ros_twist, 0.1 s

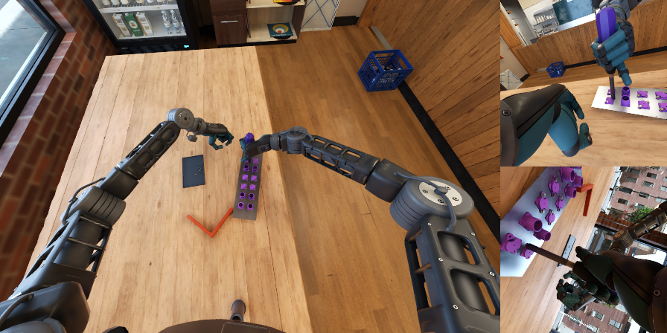R 591 90 133, 59 74 -32, -79 61 -5, 0, tips 66 95 79, 21 30 72, 5 27 64, -12 29 63. L 595 167 61, -22 -19 -96, -63 78 -1, 3, tips 18 -34 107, 18 -60 108, 6 -43 74, -10 -40 66. Base. Head 7 66. Camera 220 7 711, 41 5 -91, 12 -99 0

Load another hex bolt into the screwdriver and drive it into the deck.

right_twist: {linear: {x: -0.005, y: 0.001, z: 0.010}, angular: {x: 0.00, y: 0.00, z: 0.00}}
right_gripper: {position: 0.000}
right_thumb: {thumb_x: 0.000, thumb_y: 0.000, thumb_z: 0.000}
right_index: {index_x: 0.000, index_y: 0.000, index_z: 0.000}
right_middle: {middle_x: 0.000, middle_y: 0.000, middle_z: 0.000}
right_ring: {ring_x: 0.000, ring_y: 0.000, ring_z: 0.000}
left_twist: {linear: {x: -0.084, y: 0.070, z: 0.004}, angular: {x: -0.25, y: 0.12, z: 0.89}}
left_gripper: {position: 0.002}
left_thumb: {thumb_x: 0.000, thumb_y: 0.000, thumb_z: 0.000}
left_index: {index_x: 0.000, index_y: 0.000, index_z: 0.000}
left_middle: {middle_x: 0.000, middle_y: 0.000, middle_z: 0.000}
left_ring: {ring_x: 0.000, ring_y: 0.000, ring_z: 0.000}
cmd_vel: {linear: {x: 0.000, y: 0.000}, angular: {z: 0.00}}
head: {pan: 0.00, tilt: 0.00}
